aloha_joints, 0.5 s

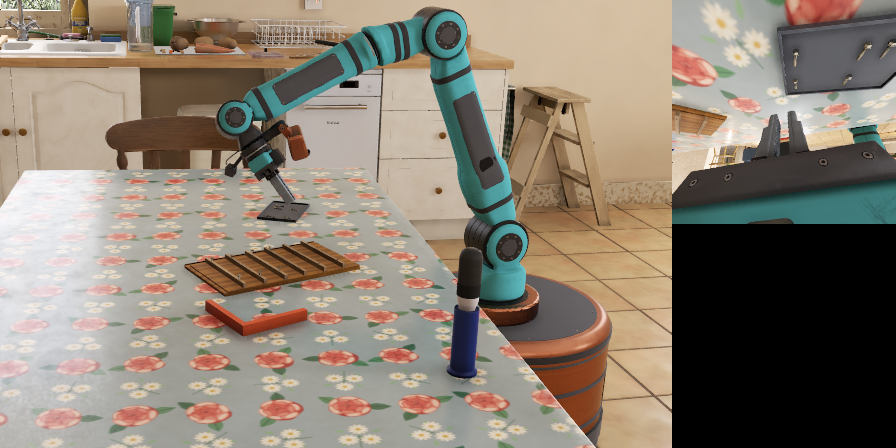R joints 22 17 99 20 96 -160, 665 -159 820, -34 51 -79, -74 -67 -11, 12. Base. Camera 1954 1412 1395, -65 -70 -30, -74 67 3
[0.382, 0.292, 1.724, 0.355, 1.679, -2.789, 0.11, 0.000, 0.000, 0.000]

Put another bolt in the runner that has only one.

[0.402, 0.320, 1.712, 0.334, 1.786, -2.851, 0.11, 0.000, 0.000, 0.000]
